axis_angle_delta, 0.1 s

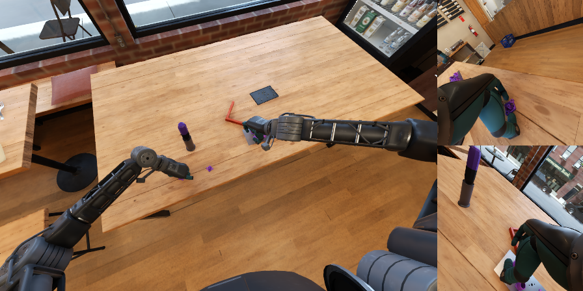R 480 -231 117, 0 0 -100, 94 34 0, 19, tips 17 23 106, 17 71 108, 7 43 74, -10 40 66. L 409 112 -4, 0 0 -100, 42 91 0, 20, tips 17 -23 107, 17 -71 108, 7 -44 74, -10 -40 66. Base. Head -15 66. Camera 218 -15 701, 40 -10 -91, -25 -97 0

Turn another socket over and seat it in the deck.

right gripper: 2.0; thumb: 0.0 0.0 0.0; index: 0.0 0.0 0.0; middle: 0.0 0.0 0.0; ring: 0.0 0.0 0.0
left position: 0.0 0.0 -0.2; gripper: 0.9; thumb: 0.1 -1.0 0.0; index: 0.1 0.9 0.0; middle: 0.0 0.0 0.0; ring: 0.0 0.0 0.0
base: 0.0 0.0 0.0
head: 0.1 0.0
